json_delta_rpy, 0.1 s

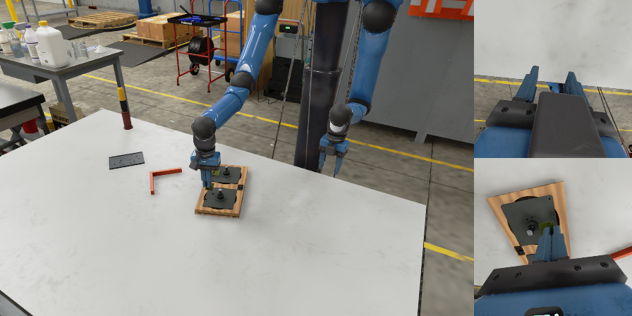R 664 -158 90, 0 0 -100, 36 -93 0, 5. L 360 200 97, 2 0 -100, -6 -100 0, 52. Base. Camera 1395 371 791, -73 -41 -55, -49 87 1

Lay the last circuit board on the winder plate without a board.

{"right": {"position": {"x": -0.8, "y": -0.1, "z": -8.6}, "grip": 0.05}}
